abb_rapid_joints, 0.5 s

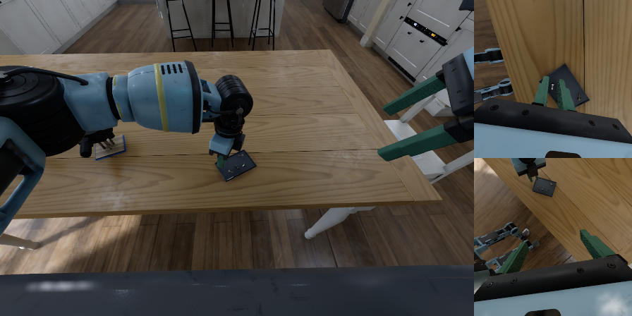R joints 119 71 -57 129 -70 89 2, 404 -251 1049, 22 37 -91, 87 -50 1, 102. L joints 121 10 -102 83 -87 88 143, 508 35 816, -7 16 -98, 94 -33 -12, 17. Torso joints 358. Base. Head -1 54. Camera 204 -1 1250, 59 -1 -81, -2 -100 0
T_ROB_R: MoveAbsJ [118.9,71.0,-57.1,128.9,-70.5,89.3,2.0], vmax, fine, tool0;
T_ROB_R: g_MoveTo 102.2;
T_ROB_L: MoveAbsJ [120.8,9.9,-102.2,82.9,-87.0,87.8,142.6], vmax, fine, tool0;
T_ROB_L: g_MoveTo 17.4;
Set_torso [358.5];
Set_base [0.0,0.0,0.0];
Set_head [-1.0,54.1];

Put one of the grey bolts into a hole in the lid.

T_ROB_R: MoveAbsJ [118.7,71.1,-57.3,128.9,-70.5,89.1,1.9], vmax, fine, tool0;
T_ROB_L: MoveAbsJ [118.7,7.0,-103.3,80.9,-88.6,86.3,149.6], vmax, fine, tool0;
Set_torso [359.4];
Set_base [0.1,0.2,0.0];
